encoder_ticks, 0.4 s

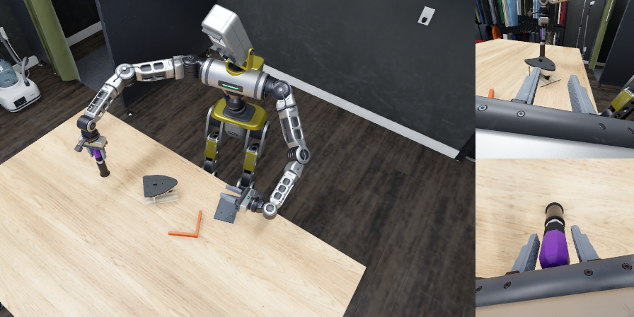R joints 90 58 -109 56 100 -75 -14, 500 -506 902, 0 -1 -100, 18 -98 1, 50. L joints 42 34 -47 57 144 -85 70, 485 132 938, -10 -99 0, -99 10 -14, 44. Torso joints 438. Base. Camera 1326 433 2222, -62 -19 -76, -35 94 5
3070,2709,810,2680,3188,1200,1887,50,2524,2439,1516,2692,3682,1082,2842,44,438,0,0,2048

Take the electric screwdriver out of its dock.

3059,2707,812,2674,3189,1209,1883,50,2524,2439,1517,2692,3682,1082,2841,44,438,0,0,2048
